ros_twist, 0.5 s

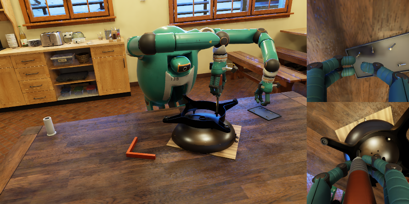R 490 -3 216, 0 0 -100, 39 -92 0, 18, tips 0 -19 146, 12 16 146, -12 17 146. L 428 358 35, -12 -4 -99, 93 -35 -10, 9, tips 0 14 129, 12 -12 131, -12 -12 131. Base. Camera 1248 -638 614, -85 34 -41, 41 91 -8

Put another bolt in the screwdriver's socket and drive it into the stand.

right_twist: {linear: {x: 0.000, y: 0.000, z: -0.007}, angular: {x: 0.00, y: 0.00, z: 0.00}}
right_gripper: {position: 0.003}
right_thumb: {thumb_x: 0.000, thumb_y: 0.000, thumb_z: 0.000}
right_index: {index_x: 0.000, index_y: 0.000, index_z: 0.000}
right_middle: {middle_x: 0.000, middle_y: 0.000, middle_z: 0.000}
left_twist: {linear: {x: 0.000, y: 0.000, z: 0.000}, angular: {x: 0.00, y: 0.00, z: 0.00}}
left_gripper: {position: 0.009}
left_thumb: {thumb_x: 0.000, thumb_y: 0.000, thumb_z: 0.000}
left_index: {index_x: 0.000, index_y: 0.000, index_z: 0.000}
left_middle: {middle_x: 0.000, middle_y: 0.000, middle_z: 0.000}
cmd_vel: {linear: {x: 0.000, y: 0.000}, angular: {z: 0.000}}
